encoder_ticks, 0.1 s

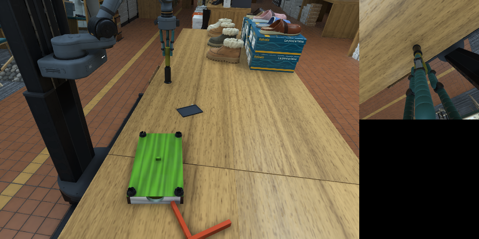R joints -29 -19 28 101 -18 60 26, 446 350 189, 1 -2 -100, 14 -99 2, 34. Torso joints 752. Base. Camera 708 -931 610, -12 81 -57, 99 15 2
1715,1828,2371,3196,1847,2725,2338,34,752,0,0,2048

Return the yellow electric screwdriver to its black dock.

1716,1827,2374,3198,1850,2719,2338,25,752,0,0,2048
